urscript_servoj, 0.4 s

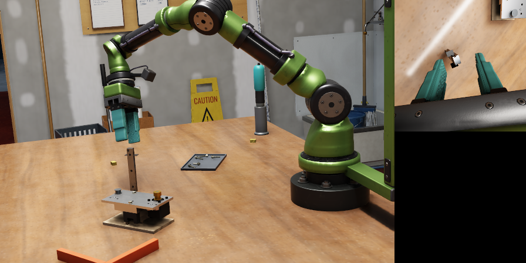R joints 16 46 -40 74 7 109 -57, 404 -243 136, 2 38 -92, 60 74 32, 46. Camera 561 1185 455, -22 -95 -22, -97 24 -7
servoj([0.2742, 0.7988, -0.6976, 1.2838, 0.1206, 1.8945, -0.9926])
rq_move(129)

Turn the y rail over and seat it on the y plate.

servoj([0.4590, 0.9082, -0.6906, 1.2645, 0.2566, 2.1477, -0.8463])
